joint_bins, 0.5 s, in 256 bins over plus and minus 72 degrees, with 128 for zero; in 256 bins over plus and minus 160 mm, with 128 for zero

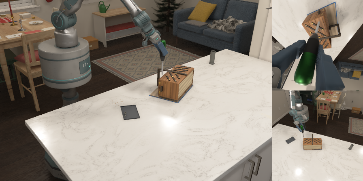R joints 7 37 99 52 32 -93, 695 25 1077, 39 38 -84, -69 72 0, 36. Torso joints 305. Base. Camera 1124 -1556 1674, -31 83 -47, 94 35 -1

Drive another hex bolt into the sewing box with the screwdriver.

143 126 146 152 116 107 0 128 128 128 128
